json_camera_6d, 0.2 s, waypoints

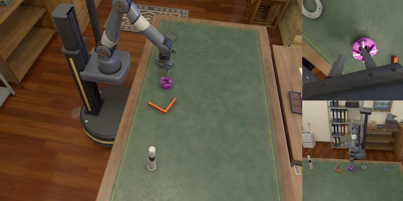R 81 -185 1518, -1 59 81, 86 41 -30, 47. Base. Camera 1205, 0 -59 -80
{"arm": {"position": [0.081, -0.185, 1.518], "rotation": [0.506, -0.693, 0.514, 0.863, 0.410, -0.296], "gripper": 0.047}, "base": [0.000, 0.000, 0.000]}

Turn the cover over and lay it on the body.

{"arm": {"position": [0.084, -0.225, 1.534], "rotation": [0.299, -0.765, 0.571, 0.954, 0.249, -0.167], "gripper": 0.061}, "base": [0.000, 0.000, 0.000]}
